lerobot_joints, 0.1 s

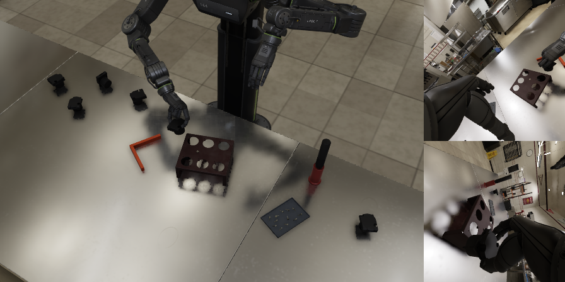R joints 53 17 -68 82 61 -38 -48, 574 83 148, 51 16 -84, -4 99 16, 45, tips 13 10 104, 20 67 105, 6 67 105, -8 36 47, -18 35 42. L joints 61 88 -42 131 77 -79 44, 426 327 375, -1 0 -100, -100 0 1, 81, tips 13 10 103, 18 -89 104, 3 -90 105, -11 -90 102, -24 -88 86. Torso joints 766. Base. Camera 1447 742 1326, -56 -33 -76, -50 87 0
{"right_j1.pos": 52.6, "right_j2.pos": 17.0, "right_j3.pos": -67.9, "right_j4.pos": 81.7, "right_j5.pos": 60.5, "right_j6.pos": -38.0, "right_j7.pos": -47.7, "right_grip.pos": 56, "right_thumb_x.pos": 13.2, "right_thumb_y.pos": 9.6, "right_thumb_z.pos": 104.5, "right_index_x.pos": 20.0, "right_index_y.pos": 66.9, "right_index_z.pos": 105.2, "right_middle_x.pos": 5.7, "right_middle_y.pos": 67.4, "right_middle_z.pos": 104.7, "right_ring_x.pos": -8.4, "right_ring_y.pos": 36.3, "right_ring_z.pos": 46.9, "right_little_x.pos": -18.4, "right_little_y.pos": 35.4, "right_little_z.pos": 42.4, "left_j1.pos": 61.3, "left_j2.pos": 87.5, "left_j3.pos": -41.6, "left_j4.pos": 131.3, "left_j5.pos": 76.7, "left_j6.pos": -78.6, "left_j7.pos": 44.0, "left_grip.pos": 100, "left_thumb_x.pos": 12.6, "left_thumb_y.pos": 10.4, "left_thumb_z.pos": 103.3, "left_index_x.pos": 17.7, "left_index_y.pos": -89.0, "left_index_z.pos": 104.2, "left_middle_x.pos": 3.4, "left_middle_y.pos": -89.5, "left_middle_z.pos": 105.2, "left_ring_x.pos": -10.5, "left_ring_y.pos": -90.1, "left_ring_z.pos": 102.1, "left_little_x.pos": -23.7, "left_little_y.pos": -87.9, "left_little_z.pos": 85.7, "t1.pos": 766.0, "forward.pos": 0.0, "left.pos": 0.0, "turn_left.pos": 0.0}

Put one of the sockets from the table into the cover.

{"right_j1.pos": 56.3, "right_j2.pos": 11.4, "right_j3.pos": -71.7, "right_j4.pos": 77.7, "right_j5.pos": 62.0, "right_j6.pos": -38.6, "right_j7.pos": -57.1, "right_grip.pos": 37, "right_thumb_x.pos": 14.1, "right_thumb_y.pos": 25.7, "right_thumb_z.pos": 102.4, "right_index_x.pos": 19.0, "right_index_y.pos": 58.4, "right_index_z.pos": 104.3, "right_middle_x.pos": 5.4, "right_middle_y.pos": 60.8, "right_middle_z.pos": 103.6, "right_ring_x.pos": -8.5, "right_ring_y.pos": 36.5, "right_ring_z.pos": 46.8, "right_little_x.pos": -18.1, "right_little_y.pos": 35.4, "right_little_z.pos": 42.3, "left_j1.pos": 61.3, "left_j2.pos": 87.6, "left_j3.pos": -41.6, "left_j4.pos": 131.3, "left_j5.pos": 76.7, "left_j6.pos": -78.6, "left_j7.pos": 44.0, "left_grip.pos": 100, "left_thumb_x.pos": 12.6, "left_thumb_y.pos": 10.4, "left_thumb_z.pos": 103.3, "left_index_x.pos": 17.7, "left_index_y.pos": -89.0, "left_index_z.pos": 104.2, "left_middle_x.pos": 3.4, "left_middle_y.pos": -89.5, "left_middle_z.pos": 105.2, "left_ring_x.pos": -10.5, "left_ring_y.pos": -90.1, "left_ring_z.pos": 102.1, "left_little_x.pos": -23.7, "left_little_y.pos": -87.9, "left_little_z.pos": 85.7, "t1.pos": 766.1, "forward.pos": 0.0, "left.pos": 0.0, "turn_left.pos": 0.0}
